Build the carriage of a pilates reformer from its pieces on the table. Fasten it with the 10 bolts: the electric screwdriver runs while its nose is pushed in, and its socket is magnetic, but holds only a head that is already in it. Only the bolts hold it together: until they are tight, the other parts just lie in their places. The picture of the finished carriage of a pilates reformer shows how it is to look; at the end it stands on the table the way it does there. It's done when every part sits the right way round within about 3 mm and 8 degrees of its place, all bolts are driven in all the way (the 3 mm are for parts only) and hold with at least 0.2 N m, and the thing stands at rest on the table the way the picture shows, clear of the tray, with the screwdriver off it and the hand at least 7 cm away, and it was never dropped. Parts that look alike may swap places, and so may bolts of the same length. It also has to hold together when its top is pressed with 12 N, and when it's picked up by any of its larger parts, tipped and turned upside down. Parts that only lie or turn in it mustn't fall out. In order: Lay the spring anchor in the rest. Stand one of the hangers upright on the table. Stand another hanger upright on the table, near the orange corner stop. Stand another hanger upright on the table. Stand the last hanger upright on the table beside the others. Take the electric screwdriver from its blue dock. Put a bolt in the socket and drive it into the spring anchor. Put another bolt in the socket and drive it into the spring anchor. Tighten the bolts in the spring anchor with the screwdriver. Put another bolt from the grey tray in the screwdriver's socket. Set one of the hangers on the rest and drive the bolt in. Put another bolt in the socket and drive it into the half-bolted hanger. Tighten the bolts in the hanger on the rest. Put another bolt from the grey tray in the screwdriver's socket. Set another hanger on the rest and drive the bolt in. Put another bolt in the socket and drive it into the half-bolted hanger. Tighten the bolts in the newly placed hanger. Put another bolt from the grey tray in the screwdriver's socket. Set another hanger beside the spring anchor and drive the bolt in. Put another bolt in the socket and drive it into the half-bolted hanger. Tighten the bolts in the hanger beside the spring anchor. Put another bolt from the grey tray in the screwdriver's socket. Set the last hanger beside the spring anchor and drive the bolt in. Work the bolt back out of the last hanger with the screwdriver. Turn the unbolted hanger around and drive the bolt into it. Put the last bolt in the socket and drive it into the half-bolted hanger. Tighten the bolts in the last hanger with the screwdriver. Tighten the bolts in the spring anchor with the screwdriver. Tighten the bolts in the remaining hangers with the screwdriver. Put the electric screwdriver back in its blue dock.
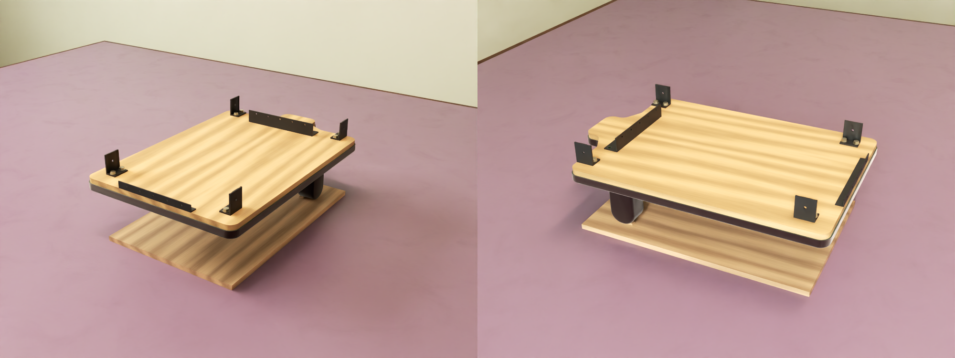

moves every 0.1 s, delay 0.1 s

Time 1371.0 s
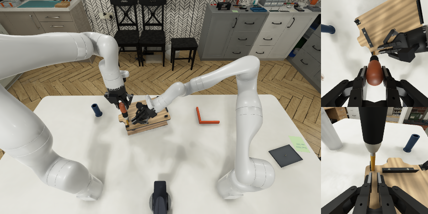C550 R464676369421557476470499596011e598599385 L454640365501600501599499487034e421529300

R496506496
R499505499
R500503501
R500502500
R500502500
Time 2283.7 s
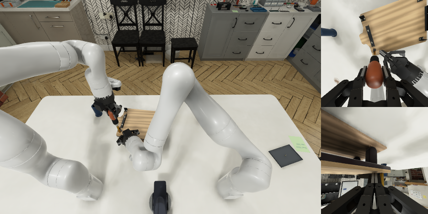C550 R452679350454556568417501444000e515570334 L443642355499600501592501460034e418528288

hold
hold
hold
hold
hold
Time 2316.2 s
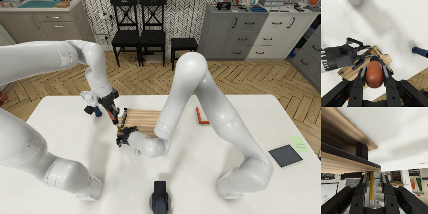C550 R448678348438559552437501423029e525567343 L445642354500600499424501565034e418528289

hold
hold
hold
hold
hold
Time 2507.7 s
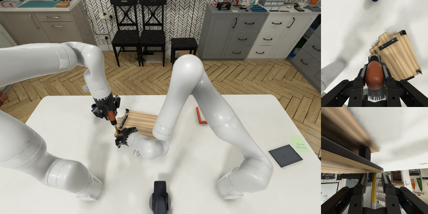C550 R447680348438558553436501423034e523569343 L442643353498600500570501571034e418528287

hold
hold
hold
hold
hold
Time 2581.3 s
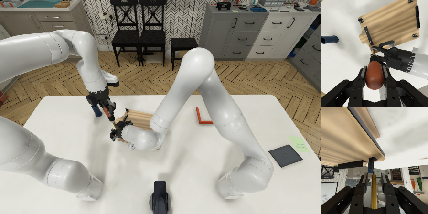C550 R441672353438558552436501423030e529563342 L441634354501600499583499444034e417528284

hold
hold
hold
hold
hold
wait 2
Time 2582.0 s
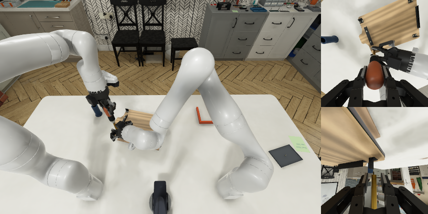C550 R441672353438558552436501423030e529563342 L441634354501600499583499444034e417528284

hold
hold
hold
hold
hold
hold
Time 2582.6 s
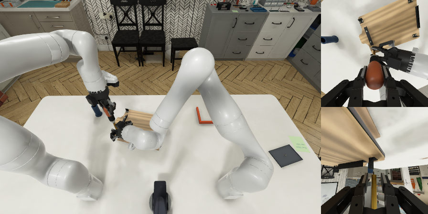C550 R441672353438558552436501423030e529563342 L441634354501600499583499444034e417528284

hold
hold
hold
hold
hold
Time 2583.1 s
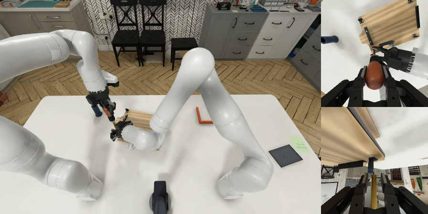C550 R441672353438558552436501423030e529563342 L441634354501600499583499444034e417528284

hold
hold
hold
hold
hold
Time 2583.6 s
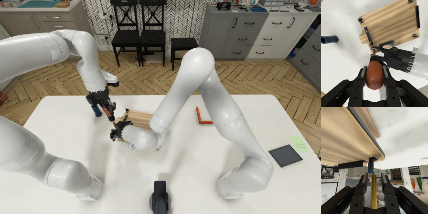C550 R441672353438558552436501423030e529563342 L441634354501600499583499444034e417528284

hold
hold
hold
hold
hold
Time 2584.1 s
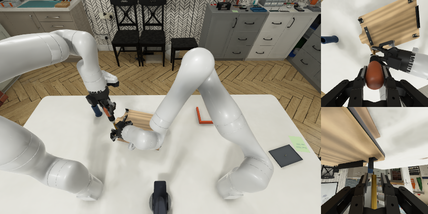C550 R441672353438558552436501423030e529563342 L441634354501600499583499444034e417528284

hold
hold
hold
hold
hold
hold
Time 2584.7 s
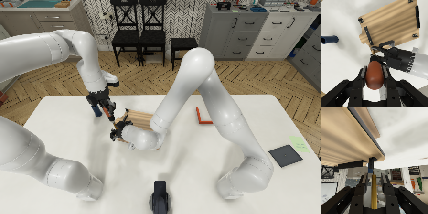C550 R441672353438558552436501423030e529563342 L441634354501600499583499444034e417528284

hold
hold
hold
hold
hold
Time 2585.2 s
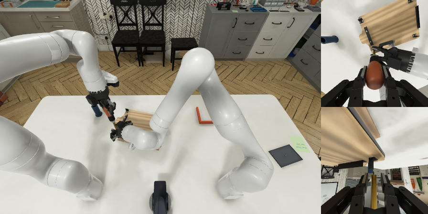C550 R441672353438558552436501423030e529563342 L441634354501600499583499444034e417528284

hold
hold
hold
hold
hold
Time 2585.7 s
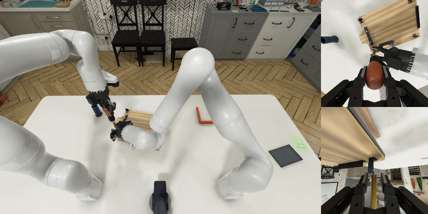C550 R441672353438558552436501423030e529563342 L441634354501600499583499444034e417528284

hold
hold
hold
hold
hold
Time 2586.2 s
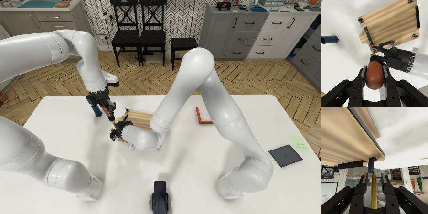C550 R441672353438558552436501423030e529563342 L441634354501600499583499444034e417528284

hold
hold
hold
hold
hold
hold
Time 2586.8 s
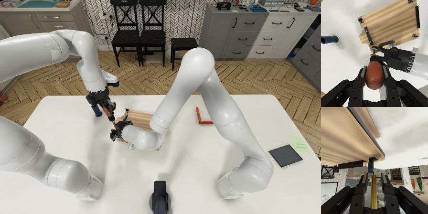C550 R441672353438558552436501423030e529563342 L441634354501600499583499444034e417528284

hold
hold
hold
hold
hold
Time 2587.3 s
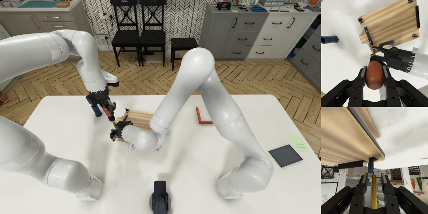C550 R441672353438558552436501423030e529563342 L441634354501600499583499444034e417528284

hold
hold
hold
hold
hold
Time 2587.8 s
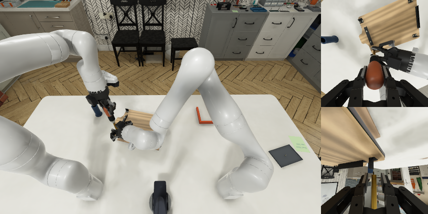C550 R441672353438558552436501423030e529563342 L441634354501600499583499444034e417528284

hold
hold
hold
hold
hold
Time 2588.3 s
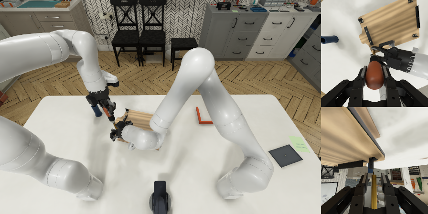C550 R441672353438558552436501423030e529563342 L441634354501600499583499444034e417528284

hold
hold
hold
hold
hold
hold
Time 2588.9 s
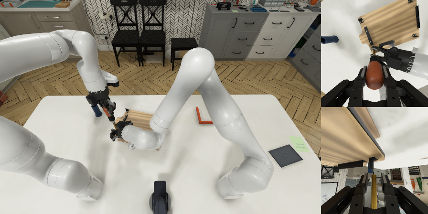C550 R441672353438558552436501423030e529563342 L441634354501600499583499444034e417528284

hold
hold
hold
hold
hold
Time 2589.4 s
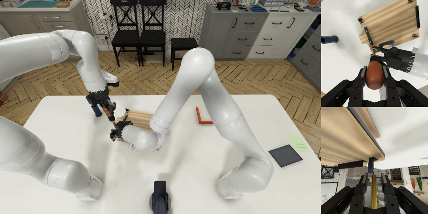C550 R441672353438558552436501423030e529563342 L441634354501600499583499444034e417528284

hold
hold
hold
hold
hold
hold
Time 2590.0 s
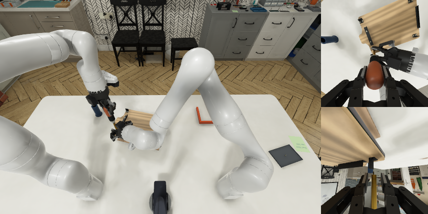C550 R441672353438558552436501423030e529563342 L441634354501600499583499444034e417528284

hold
hold
hold
hold
hold
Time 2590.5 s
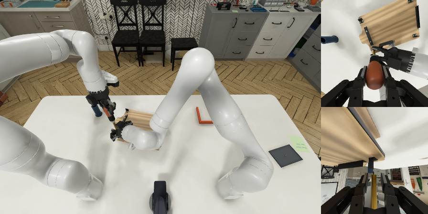C550 R441672353438558552436501423030e529563342 L441634354501600499583499444034e417528284

hold
hold
hold
hold
hold
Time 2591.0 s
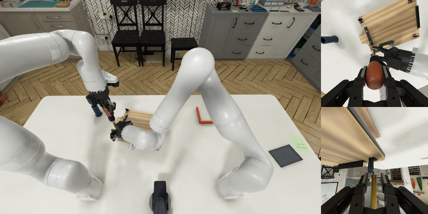C550 R441672353438558552436501423030e529563342 L441634354501600499583499444034e417528284

L500498500
L499491500
L499483501
L499476501
L499474500
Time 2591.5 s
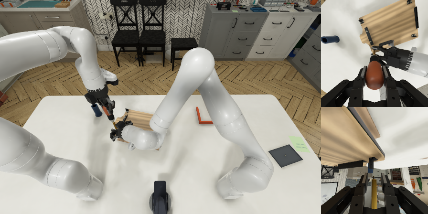C550 R441672353438558552436501423030e529563342 L440630354501600499583499444034e417528283

L498472500
L495473501
L484476504
L472481507
L463487509
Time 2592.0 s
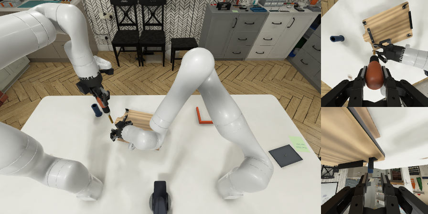C550 R441672353438558552436501423030e529563342 L437617355501600499583499444034e416529280

L459491510
R503496498 L456493510
R507491495 L455493510
R509486494 L455493510
R511485494 L456493510
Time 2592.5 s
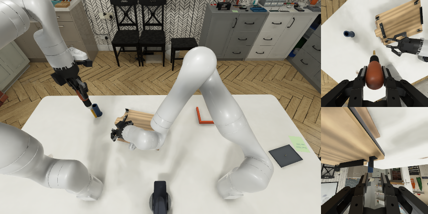C550 R443670352437558552436501423030e530561341 L415611360501600499583498444034e417528282

R514481497 L456493510
R517478499 L458494509
R520475503 L466495507
R522475504 L476496505
R525475505 L487497503
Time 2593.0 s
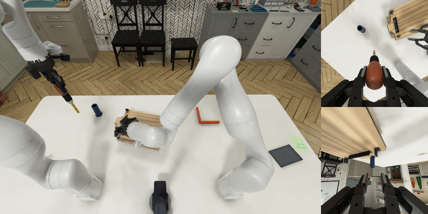C550 R451660350437558552436500423030e541551336 L393608365501600499583498444034e417529291

R526476504
R528476506
R530477507
R530477507 L500499500
R531477507
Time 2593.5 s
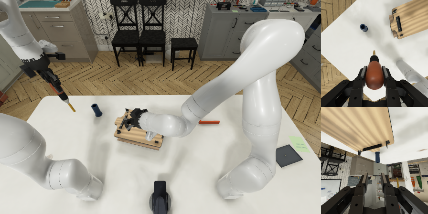C550 R465646353437558552436501423030e562538325 L390608366501600499583499444034e416529292

R533478507
R532479505
R527484504
R519487503
R511494502
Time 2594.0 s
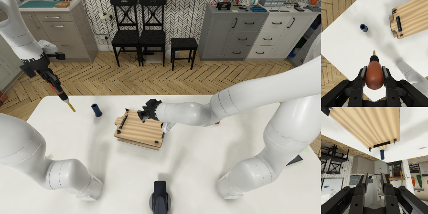C550 R482635356437558552436501423030e582530303 L390608366501600499583498444034e416529292

hold
R500500500
hold
hold
hold
